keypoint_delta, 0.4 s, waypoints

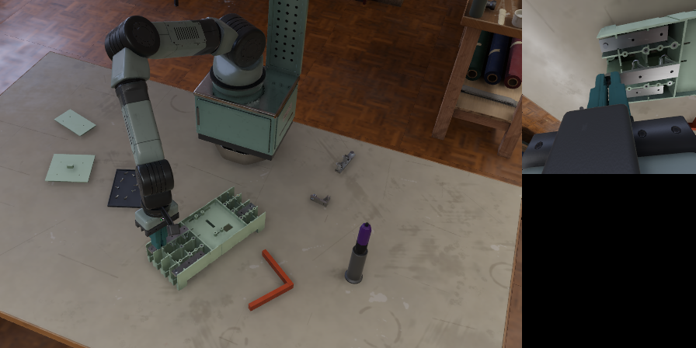R -206 1224 948, -3 100 -3, 72 4 69, 7. Camera 1347, 3 72 70, 100 -4 0

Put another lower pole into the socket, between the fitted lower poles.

R492508499516502507506500498
